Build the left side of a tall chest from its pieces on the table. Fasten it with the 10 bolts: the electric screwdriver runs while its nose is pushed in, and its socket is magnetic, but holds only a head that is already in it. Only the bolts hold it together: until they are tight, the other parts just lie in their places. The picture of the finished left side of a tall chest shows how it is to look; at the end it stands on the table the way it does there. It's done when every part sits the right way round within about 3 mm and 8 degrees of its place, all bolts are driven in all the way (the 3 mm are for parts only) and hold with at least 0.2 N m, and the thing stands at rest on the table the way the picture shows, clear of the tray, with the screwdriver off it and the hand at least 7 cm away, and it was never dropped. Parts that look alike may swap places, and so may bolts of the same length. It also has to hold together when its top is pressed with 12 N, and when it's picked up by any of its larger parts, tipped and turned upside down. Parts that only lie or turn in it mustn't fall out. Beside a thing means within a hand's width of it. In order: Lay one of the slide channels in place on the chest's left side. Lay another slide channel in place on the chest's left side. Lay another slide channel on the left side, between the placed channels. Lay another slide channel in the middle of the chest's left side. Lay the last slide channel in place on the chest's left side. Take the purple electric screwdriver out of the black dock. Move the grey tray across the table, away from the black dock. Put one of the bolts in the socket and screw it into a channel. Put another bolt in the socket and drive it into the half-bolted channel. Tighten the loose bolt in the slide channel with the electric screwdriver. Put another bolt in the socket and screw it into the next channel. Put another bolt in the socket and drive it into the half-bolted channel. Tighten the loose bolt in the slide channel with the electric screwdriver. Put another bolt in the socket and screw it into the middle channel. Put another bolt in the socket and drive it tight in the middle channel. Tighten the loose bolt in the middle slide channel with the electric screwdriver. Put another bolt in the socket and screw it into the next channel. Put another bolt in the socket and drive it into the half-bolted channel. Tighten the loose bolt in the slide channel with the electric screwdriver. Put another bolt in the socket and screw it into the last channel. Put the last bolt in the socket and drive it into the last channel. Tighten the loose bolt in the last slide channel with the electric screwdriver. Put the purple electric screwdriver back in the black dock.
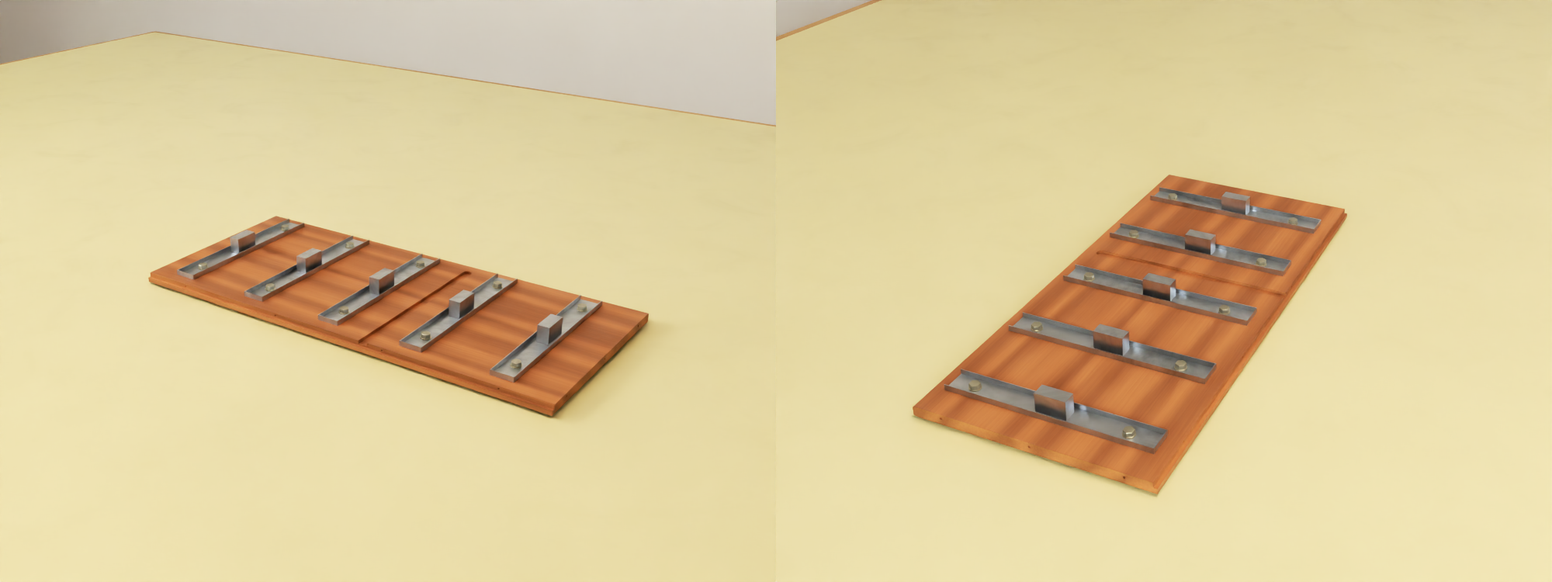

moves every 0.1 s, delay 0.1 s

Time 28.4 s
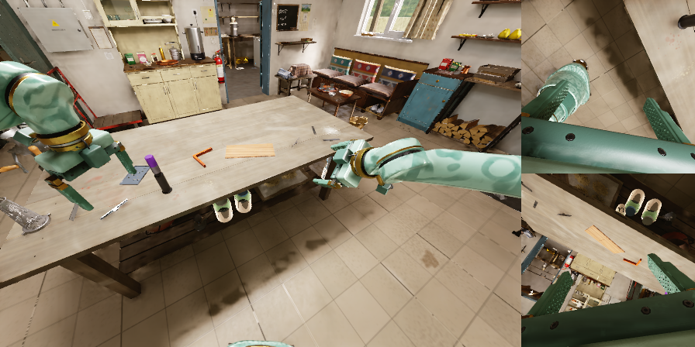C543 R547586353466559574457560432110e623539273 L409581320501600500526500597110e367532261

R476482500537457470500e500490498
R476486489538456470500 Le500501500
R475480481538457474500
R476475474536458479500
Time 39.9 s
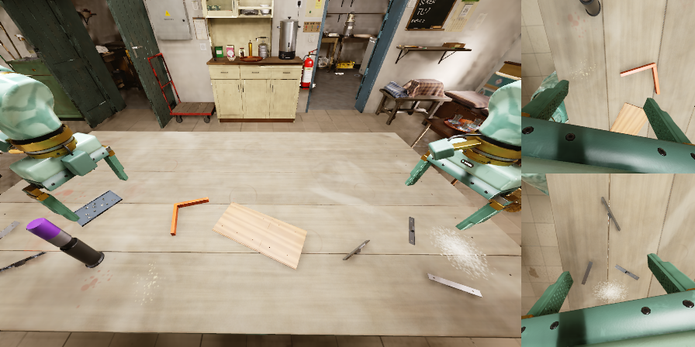C543 R593579309501600500477501597110e633537250 L408580312501600500526500597110e365538256

B506496503
B505497502
B504498502
hold
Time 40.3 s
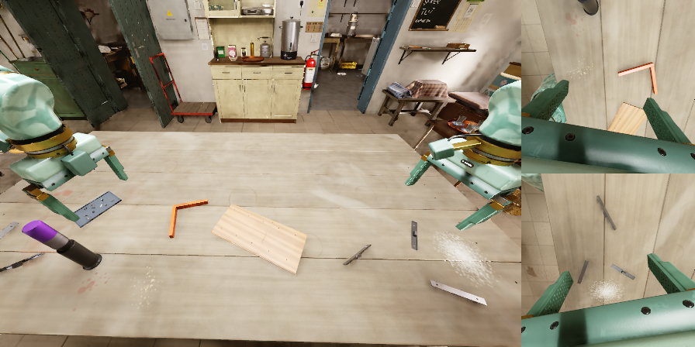C543 R593579309501600500477501597110e633537250 L408580312501600500526500597110e365538256

hold
hold
hold
hold
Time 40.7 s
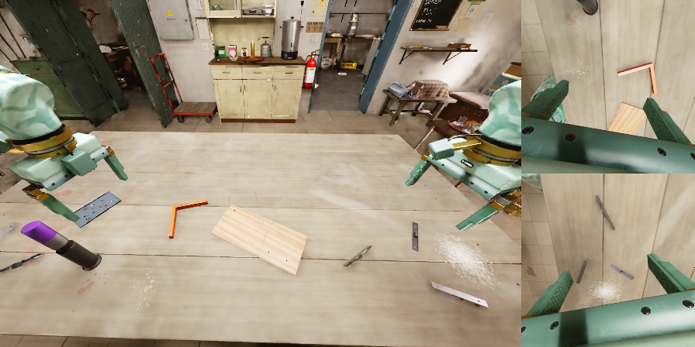C543 R593579309501600500477501597110e633537250 L409580312501600500526500597110e365538256

hold
hold
hold
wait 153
R498505499500499500500
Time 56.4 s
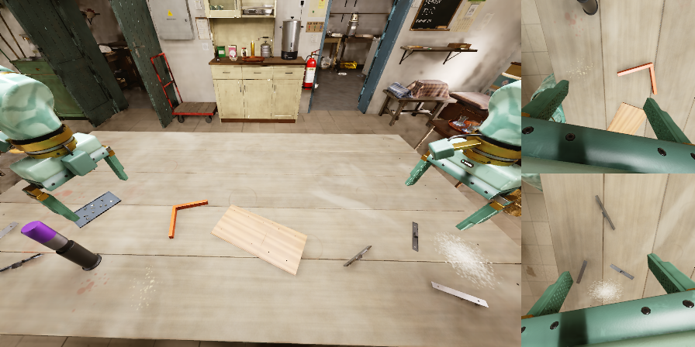C543 R593579309501600500477501597110e633537250 L408580312501600500526500597110e365538256

R494511498500498500491
R489522497500496500500
R485531496500494500489
R483537495500493500500
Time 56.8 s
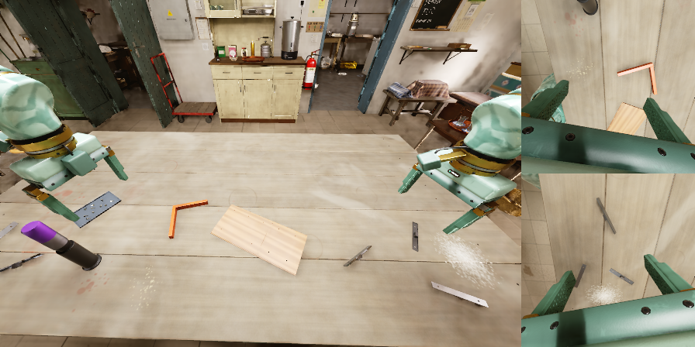C543 R590586308502600500473501596094e633538250 L408580312501600500526500597110e365538256

R482539494500493500493
R481540493501493501500
R480539493501493501492
R480539494500493500500
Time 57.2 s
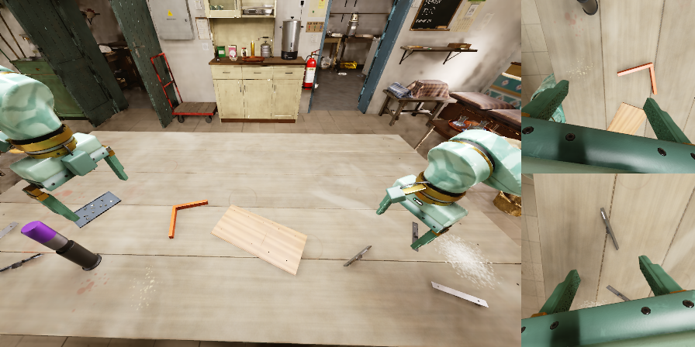C543 R582603306501600500463500593079e632543253 L409580312501600500526500597110e365538256

R480539495500493500494
R481538495501493501500
R482534495501493501497
R487526496501495500500
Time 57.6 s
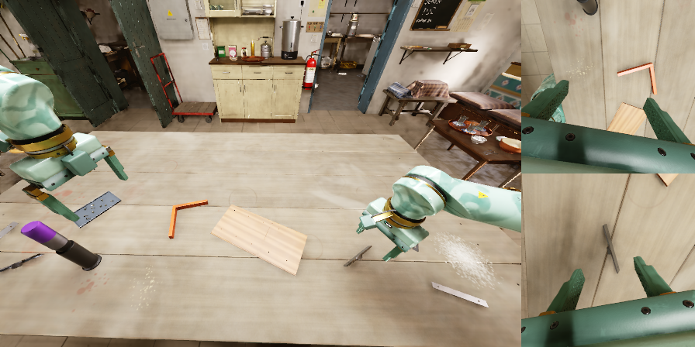C543 R573619303501600500454500589070e630549259 L409580312501600500526500597110e365538256

R492517497500497500500
R496508498
hold
R500500499
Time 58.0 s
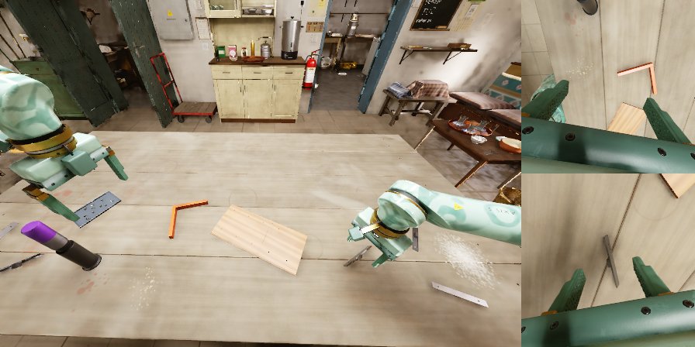C543 R570626302501600500450501587070e628553262 L409580312501600500526500597110e365538256

hold
hold
R500499500
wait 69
R501500500500500500491
R505504503
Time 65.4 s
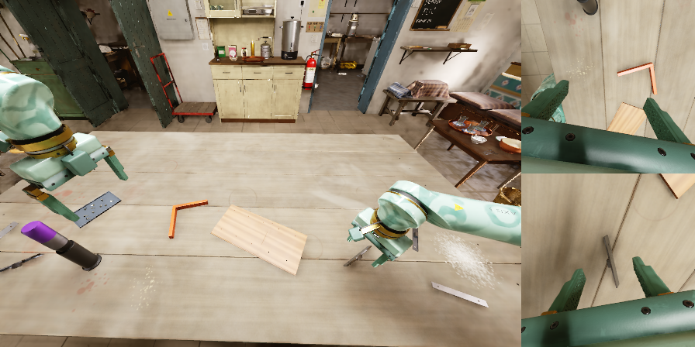C543 R570626302501600500450500587070e628553262 L409580312501600500526500597110e365538256

R511508506500500500474
R520515511
R527520515501500500485
R527522515
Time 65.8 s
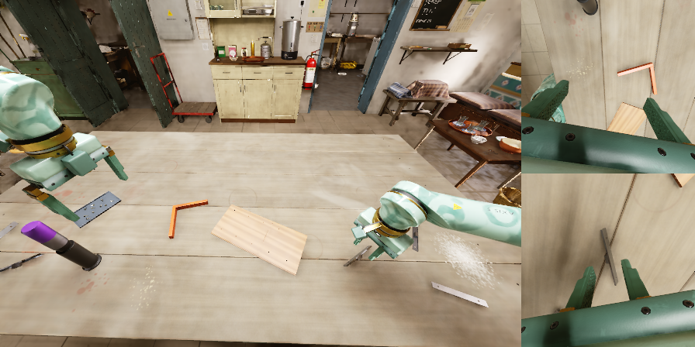C543 R575629305501600500450500587038e628554261 L409580312501600500526500597110e365538256

R523520513
R513515508
R505509504
R501504501
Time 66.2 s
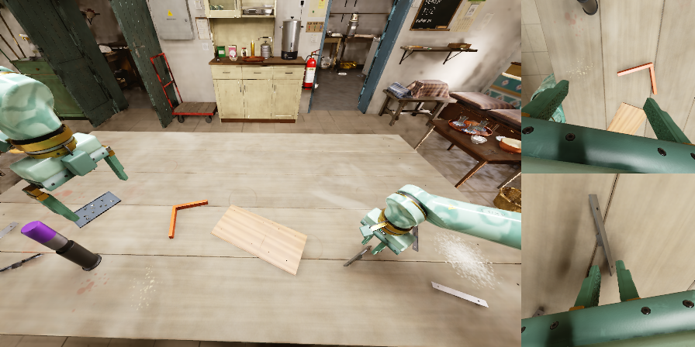C543 R584638311501600501450500587023e628556259 L408580312501600500526500597110e365538256

R501501500500500500503
hold
R500500499500500500497
hold
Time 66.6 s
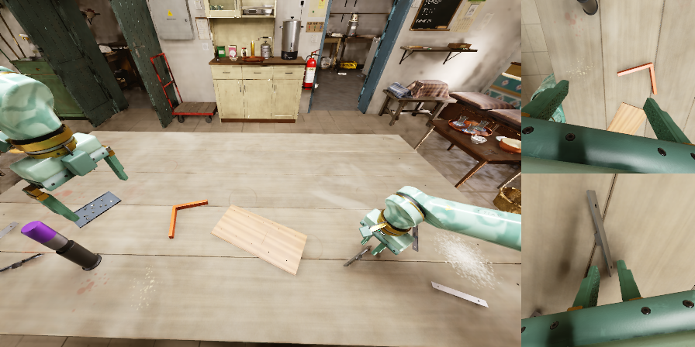C543 R584639311501600500450500587026e628557260 L408580312501600500526500597110e365538256

hold
R500499500
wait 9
R500501500
R500504500
R499507500
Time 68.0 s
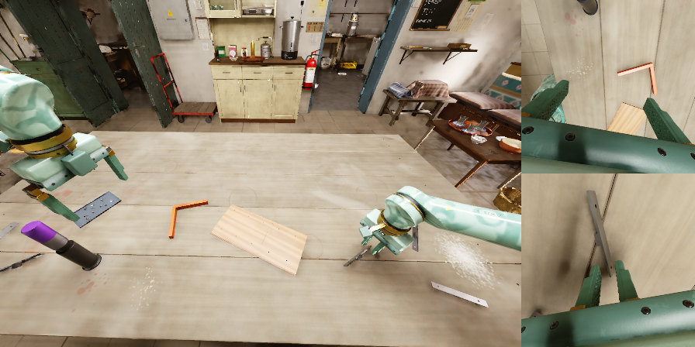C543 R584639311501600501450500587022e628557260 L409580312501600500526500597110e365538256

R499509500
R499509500
R499507499
R500504499
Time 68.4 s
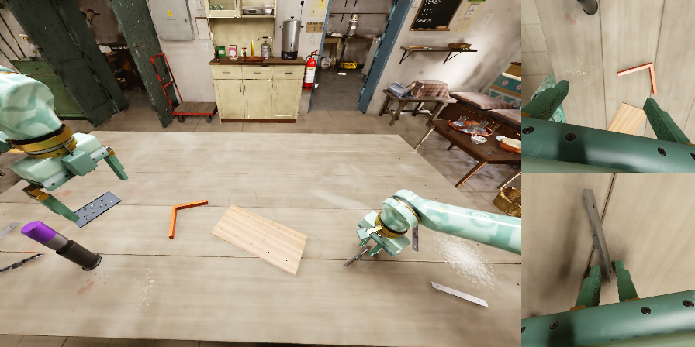C543 R584643311501600500450500587022e627558261 L408580312501600500526500597110e365538256

hold
hold
R500500500
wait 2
R500501500
R500503500
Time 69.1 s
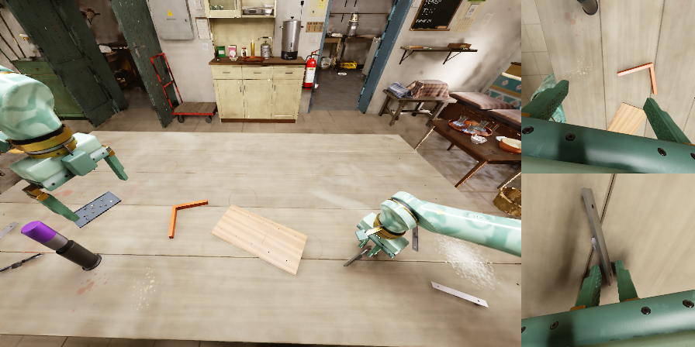C543 R584644311501600501450500587022e627559261 L408580312501600500526500597110e365538256

R500504500
R500504500e499498503
hold
R500500500e500502498
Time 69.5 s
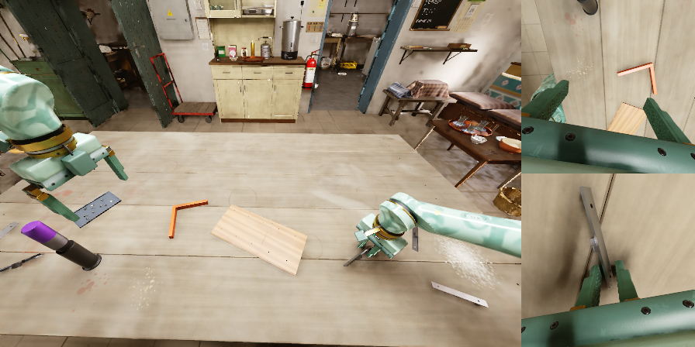C543 R584645311501600501450500587022e627559262 L409580312501600500526500597110e365538256

hold
hold
hold
hold
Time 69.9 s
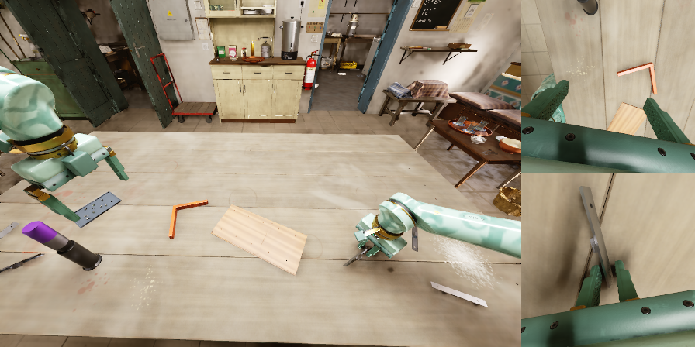C543 R584646312501600501450500587022e627560262 L409580312501600500526500597110e365538256

hold
hold
R500500499500500500478
hold
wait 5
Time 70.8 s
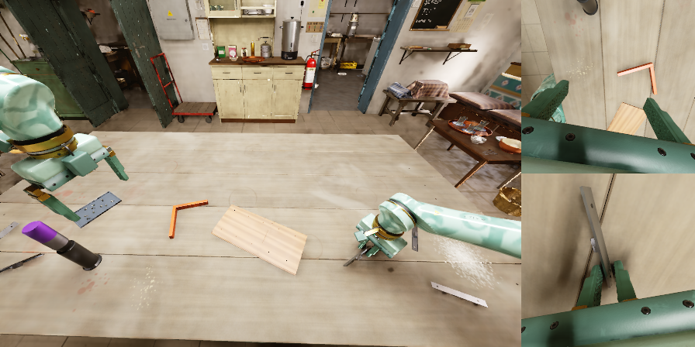C543 R584646312501600501450500587004e627560261 L409580312501600500526500597110e365538256

hold
hold
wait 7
R500499500 L501500500500500500496
R500495500 L507501500500499498500
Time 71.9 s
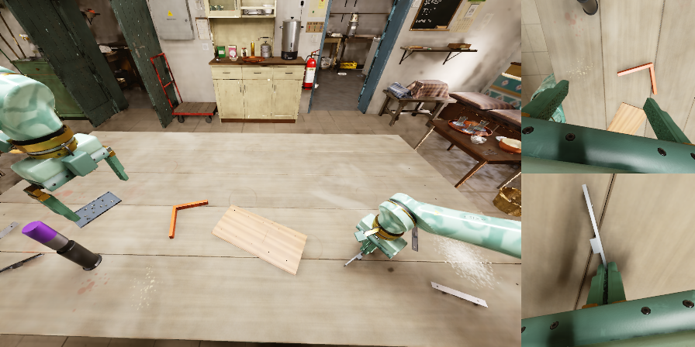C543 R584646311501600500450500587003e627560261 L409580312501600500526500597108e365538256

R500490499 L516502501500498495489
R497483499500502501500 L530504501500497491500
R492478499500506502500 L543506501499496488489
R481474499499514505500 L551506502499496486500
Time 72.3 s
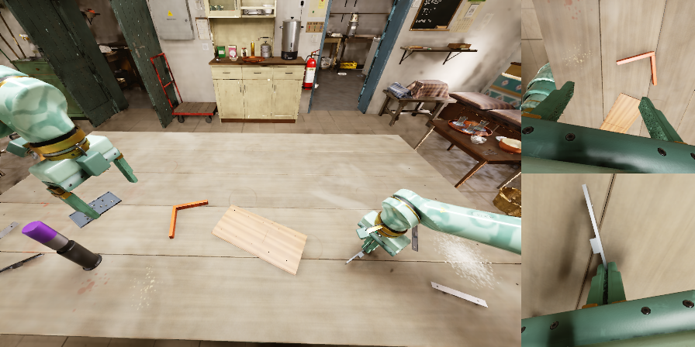C543 R583641311500600501452499588003e627558261 L418581313510600500523498597084e366539258

R469474498498522508500 L553506503499496484488
R459475498497529510500 L553506502499495483500
R454476497496533512500 L553506501498495483489
R452477497494535513500 L554505501498495484500
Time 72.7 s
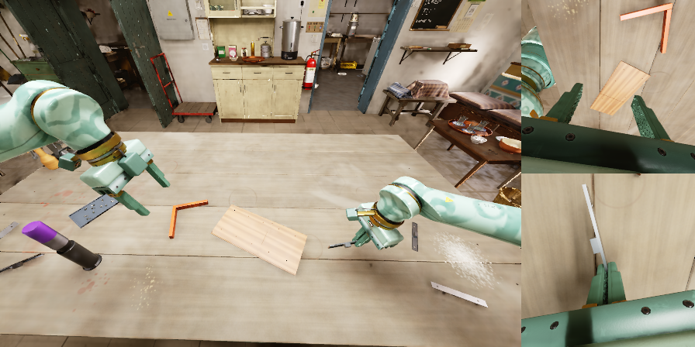C543 R569630311488599500486499599003e627557261 L440584314531595499515496599061e370543266

R452477497493535513500 L555505501498495484488
R452476496491535513500 L554504502498495484500
R452475496489534513500 L552504503498495483489
R451475497488533513500 L552504502498496483500
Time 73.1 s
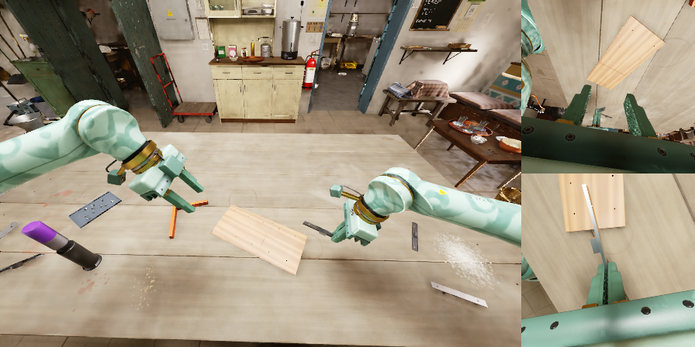C543 R549620309470595499536512592003e624560265 L463586315552586499507497600038e375551274

R451475498487533513500 L552504502497496484491
R452475497485533513500 L549504502497496485500
R453475497483532514500e485513515 L545506502498497487500e519520513
R452475496482531514500 L536510501499498491500
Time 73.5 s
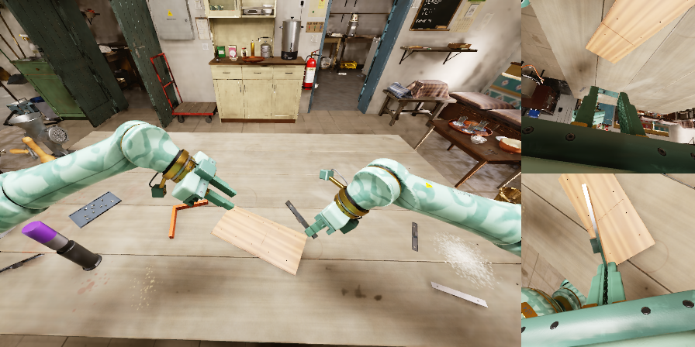C543 R529609308452588499570539561003e618566271 L484588316569572498502501600029e383560281

R452474498481530513500 L527512500
R454477498481527512500 L517510499500499498500
R458481497482524511500 L509508500500499499503
R466491497487517508500 L504505500
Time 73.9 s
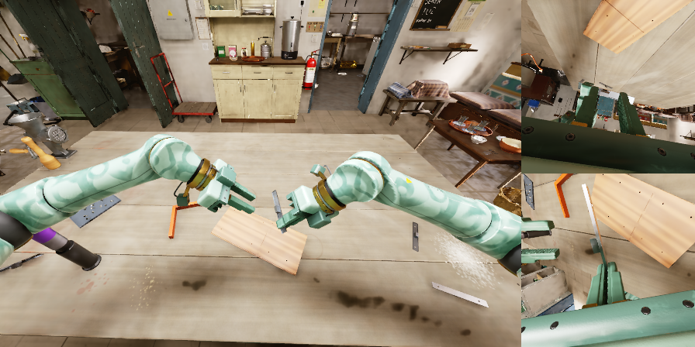C543 R509599307437578499577563515003e609572278 L495592316573568498500502600029e390566285

R475501499492510505500 L501501500501500500497
R484505500
R491505499499501501500
R497503499
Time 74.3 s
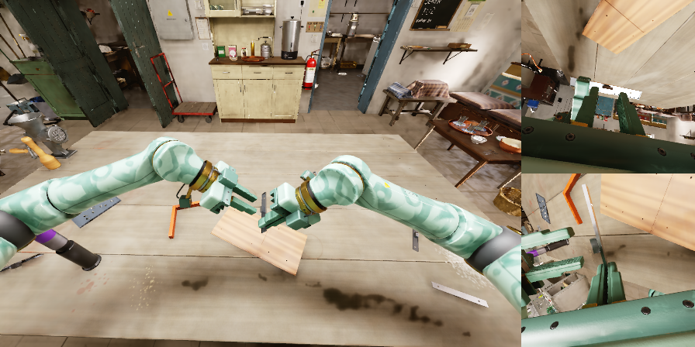C543 R499599306432573499573568498003e602578281 L495593317573568499500501600029e391566285

hold
R500500500
hold
hold
hold
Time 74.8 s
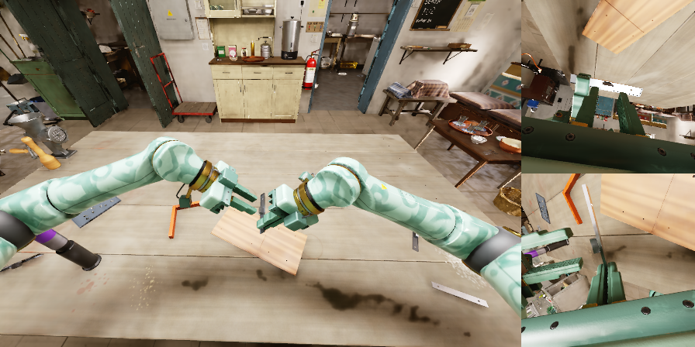C543 R499600306432573499573568498003e601578281 L495593317573568499500501600029e390566285

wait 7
L502502499
L505505499500500499500
L507507499
L508509498500500499500
L508508498
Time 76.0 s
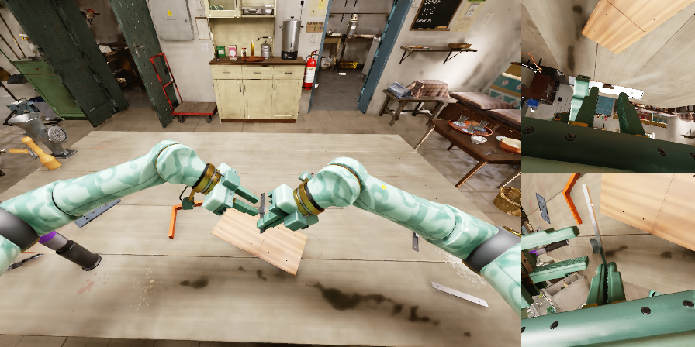C543 R499600306432573499573568498003e601578281 L497595317574567499500501600029e392568285

L507506499
L504503500
hold
hold
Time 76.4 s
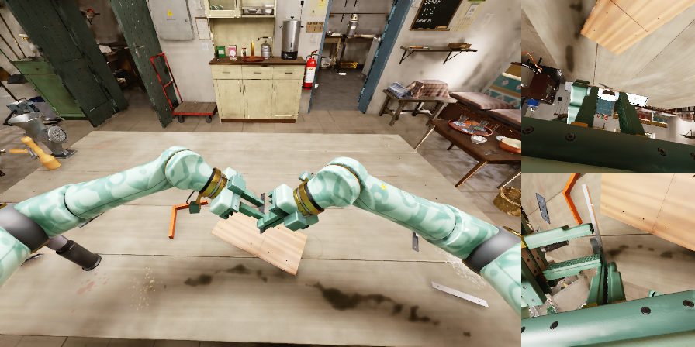C543 R499600306432573499573568498003e601578281 L500598316574567499500501600029e394570286

L500500499500500500471
hold
hold
L500499500
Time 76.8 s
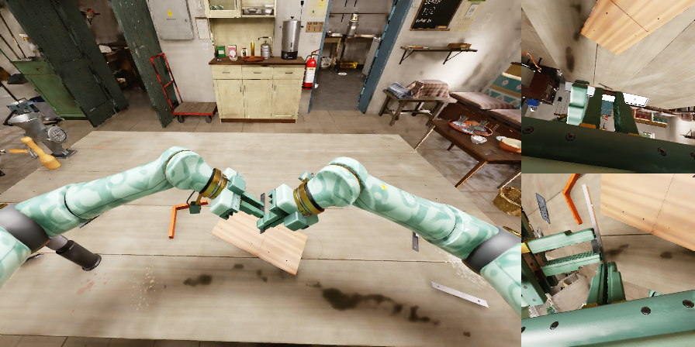C543 R499600306432573499573568498003e601578281 L500598316574567499500501600017e394570286

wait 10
R500500499500500500515
R500500499500500500509
hold
hold
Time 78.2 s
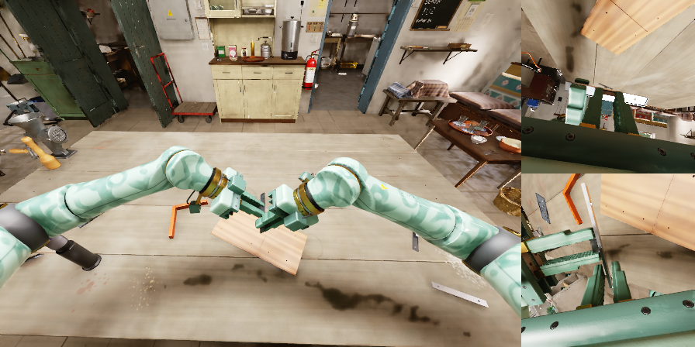C543 R499600306432573500573568498012e601578281 L500598317574567499500501600017e394570286

R502498500
R505494500
R510489500
R515484499
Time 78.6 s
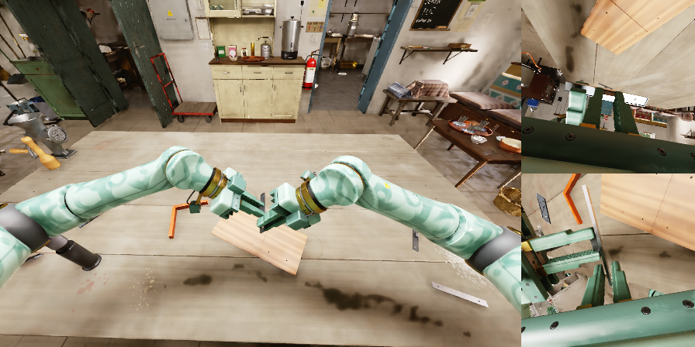C543 R500598306432573500573568498012e602578281 L500598317574567499500501600017e394570286

R522482499502498499500 L499498499
R530484499505494496500 L496495499
R537488498508489493500 L492492500499499500500
R543492497511485491500 L487490500497497501500
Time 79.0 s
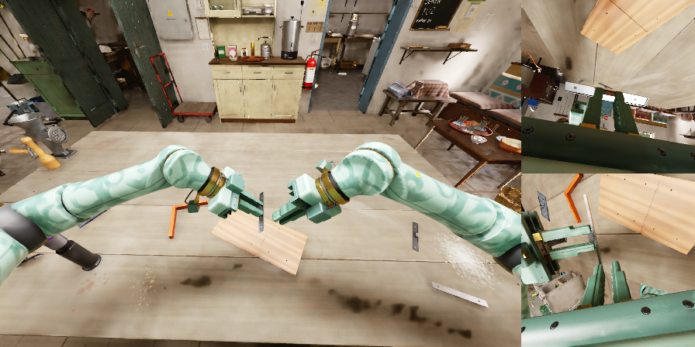C543 R511591306435576500576565505012e609572278 L499597316574567499500502600017e393569286

R547493497513482489500 L484494502492491504500
R549494497514480488500 L484503505485484507500
R549494498513479488500 L486512508480478510500
R549495499511478488500 L487517510477474511500
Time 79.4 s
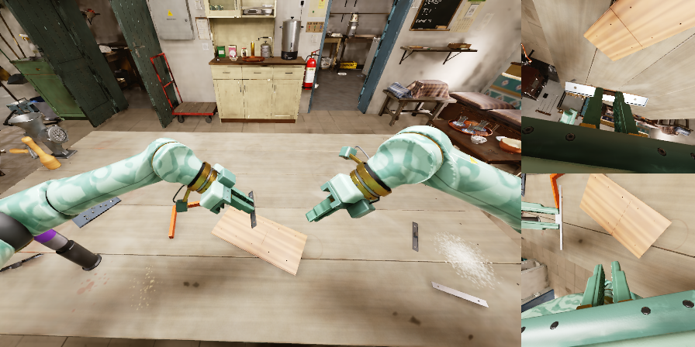C543 R531589306447585500579549537012e620561272 L492596318569572500482517597017e390567285

R550495498510478488500 L488518510476471512500
R550495497510478488500 L488519510477469512500
R550495496509478487500 L488519510478467512500
R550495497508477487500 L487519510480466512500
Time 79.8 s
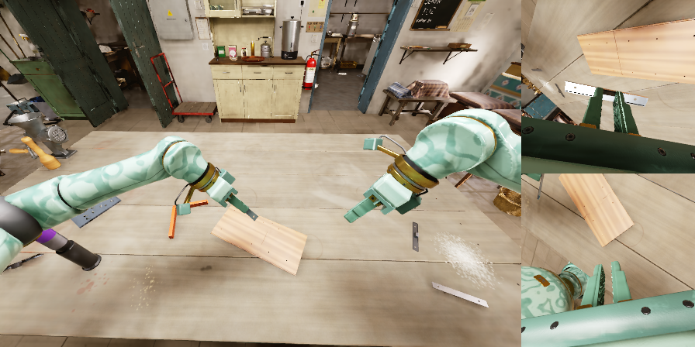C543 R552586305463593499568528567012e628551262 L487605323556583500440540569017e392566287

R551495498507476488500 L487519510481466513500
R551495498506476488500 L488518511483465513500
R551495497505476487500 L488518510485465512500
R551495498504476487500 L487518510486464512500
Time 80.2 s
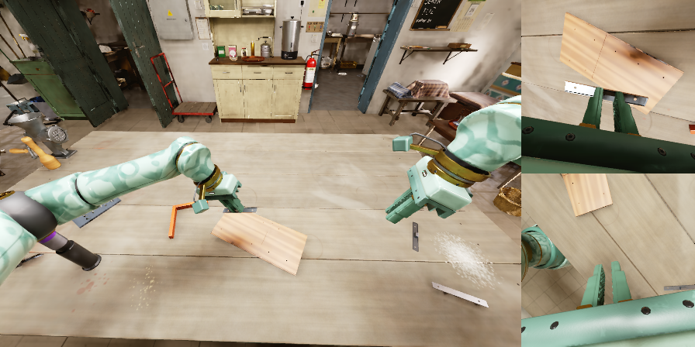C543 R573584304479598499544510589012e633545252 L481613327540592501410539518017e396566290

R550494498503477488500 L487518510487463512500
R549493498502477489500 L488518511489462512500
R542494498501480490500 L488517510491462512500
R530496498501486492500 L487517510493462512500
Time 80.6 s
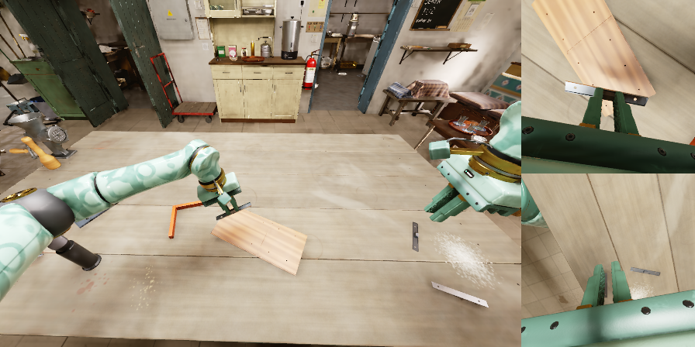C543 R593581303495600500513501599012e635542244 L475621332523597500411521460017e401567292

R517498499500492495500 L487518510495462512500
R508499500 L488519510496463512500
R502499500 L489518509498468510500
R500499500500500499500 L492518506499477507500
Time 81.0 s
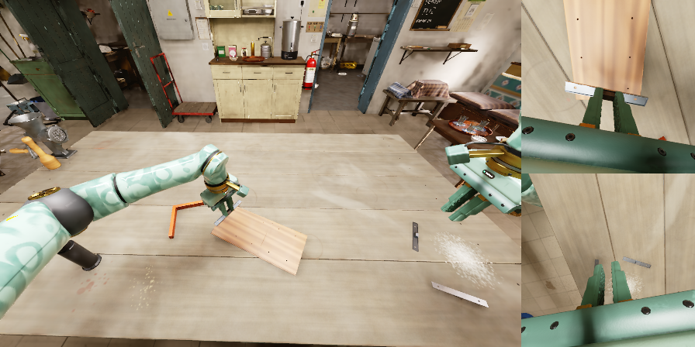C543 R600581303501600500503500600012e636541241 L470629336505600500443503418017e407569294

L495515503500486504500
L498511501500494502500
L500506500
R500500499
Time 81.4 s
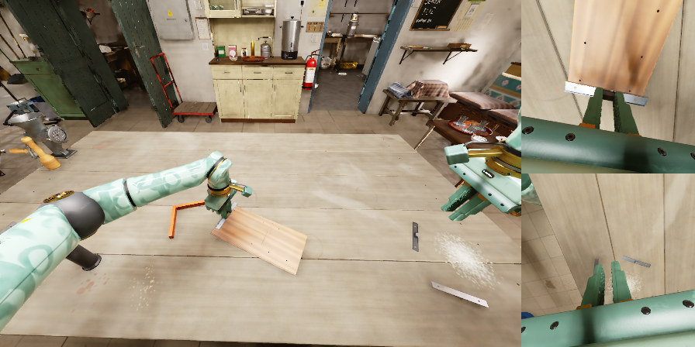C543 R600580303502600500503500600012e636541242 L468635337500600500459500409017e410572295

L500500500
hold
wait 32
L499503500
L499507500
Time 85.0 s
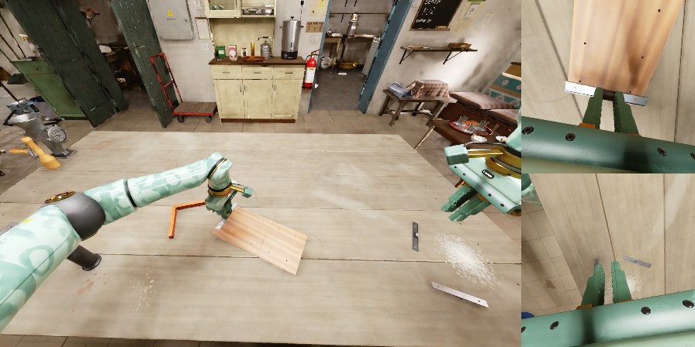C543 R600581303502600500503500600012e636541242 L468635338500600500458500409017e410572295

L499511500
L499512501
L499511501
L500508500
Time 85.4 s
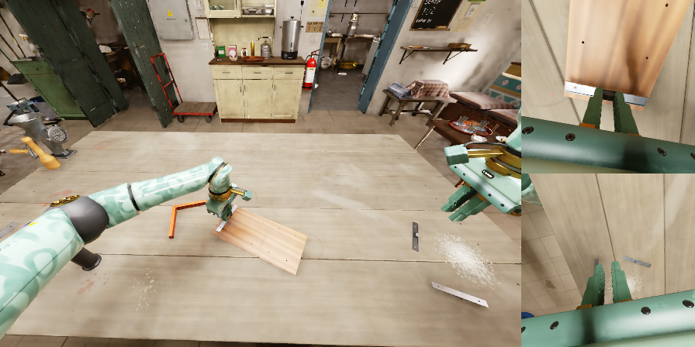C543 R600581303502600500503500600012e636541242 L468640338500600500458500409017e411574294

L500506500
L500504500
L500503499
L500502499
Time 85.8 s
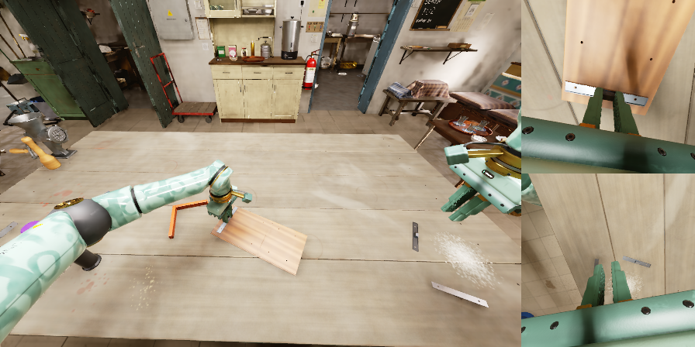C543 R600581303502600500503500600012e636541242 L468643338500600500458500409017e412576294

hold
L499501500
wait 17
L498501500
hold
hold
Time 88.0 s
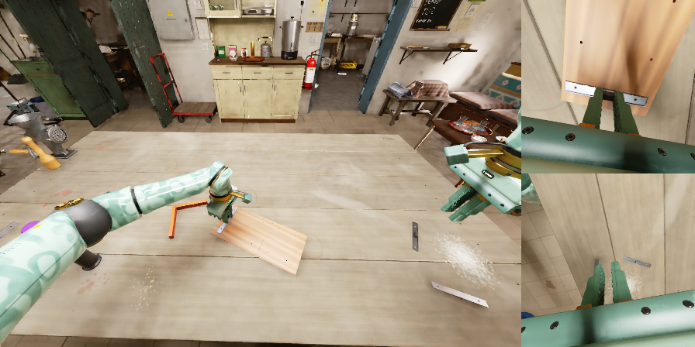C543 R600581303502600500503500600012e636541242 L468643338500600500458500409017e412576293

hold
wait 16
L500501499500500500515
L500501499500500500511
hold
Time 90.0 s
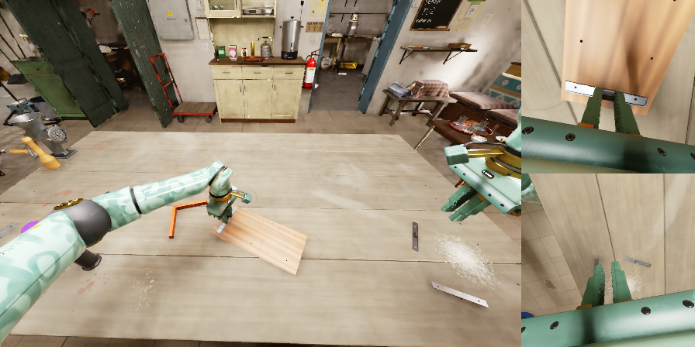C543 R600581303502600500503500600012e636541242 L467643338500600500458500409030e412576293

hold
L499500500
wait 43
R501501501500501500504 L500498499
R505506503500502500500 L500494499
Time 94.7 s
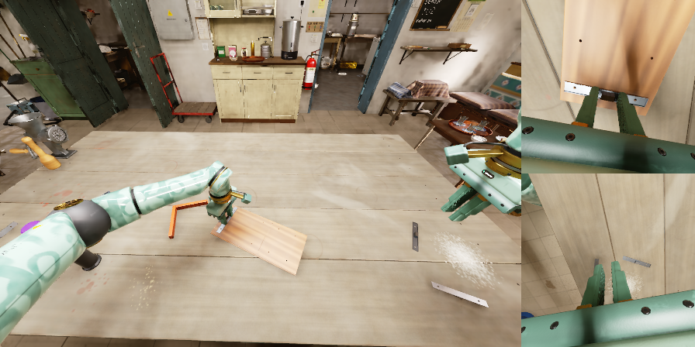C543 R600581303502600500503500600012e636541242 L467643338500600500458500409028e412576293

R511514506500505500510 L499488499500501500500
R520524510500509500500 L495480497500506500500
R526532513500512500510 L489473494500514500500
R527536515501513500500 L479470490500525500500
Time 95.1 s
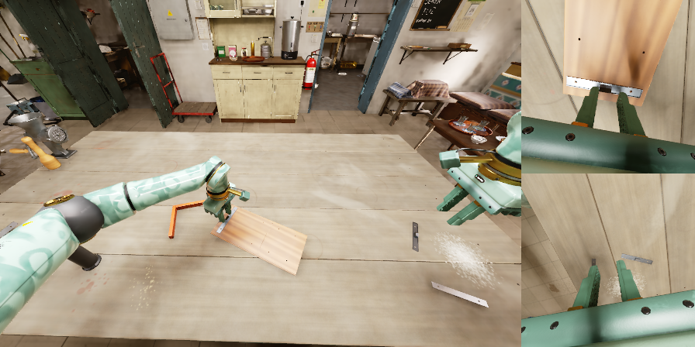C543 R606588306501600499513501599036e636542241 L466637337500600501453500412028e410574294

R527537517501513500510 L471471485500535500500
R528537517501513500500 L465470482499540500500
R529537517501514499511 L462469482499543500500
R529537517501514499500 L462469482499544500500
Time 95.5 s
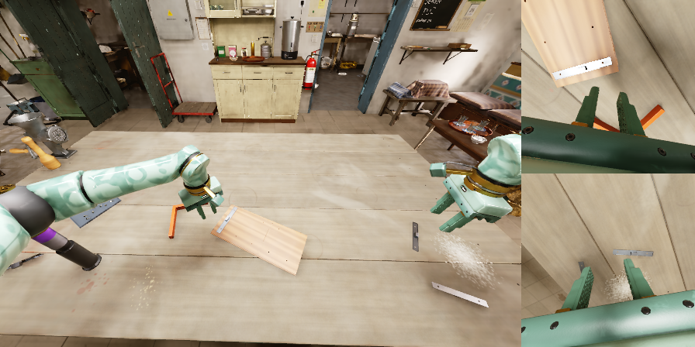C543 R618604314501600499532501595056e636545243 L453624331500600501416501446028e396563290

R529537517501513500509 L462469481499544501500
R529536516501513500500 L462468482500543501500
R527532515501512499504 L462467483500543500500
R520524511501509499500 L463469482499543500500
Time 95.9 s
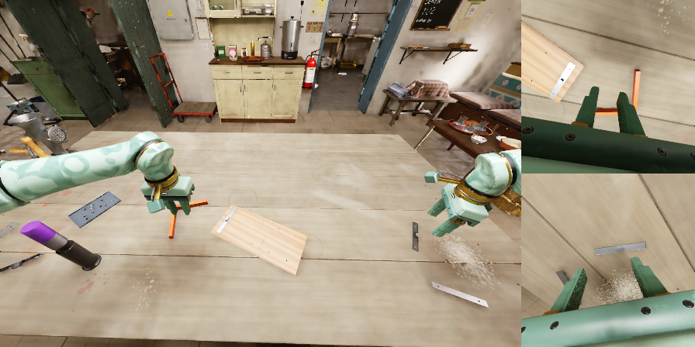C543 R630620321500600499550501587070e633550249 L437611324500600501400500507028e381551281

R512515507501506499500e496503510 L463471481499544500500
R506507503 L462471480499544500500
L461470480499543501500
R500500499500500500500 L460469480499543501500
